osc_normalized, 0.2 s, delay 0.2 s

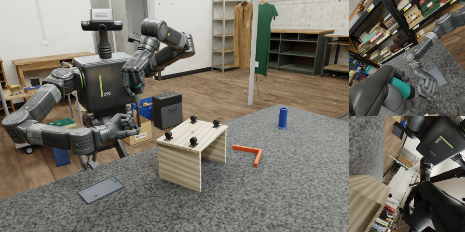R 523 -87 215, 40 91 -8, -92 40 4, 0, tips 17 40 106, 19 52 108, 7 45 63, -10 43 56, -22 42 51. L 521 -98 358, 1 1 -100, -26 96 1, 29, tips 15 -20 124, 23 -64 126, 6 -64 125, -10 -43 56, -22 -42 51. Base. Camera 1336 -492 600, -77 53 -35, 57 82 -4

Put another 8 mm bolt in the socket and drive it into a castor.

[0.000, 0.000, 0.000, 0.000, 0.000, 0.000, 1.00, 0.000, 0.000, 0.000, 0.000, 0.000, 0.000, 0.000, 0.000, 0.000, 0.000, 0.000, 0.000, 0.000, 0.000, 0.000, -0.005, 0.004, -0.015, 0.000, 0.001, -0.098, 0.70, 0.000, 0.000, 0.000, 0.000, 0.000, 0.000, 0.000, 0.000, 0.000, 0.000, 0.000, 0.000, 0.000, 0.000, 0.000, 0.000, 0.000, 0.000]
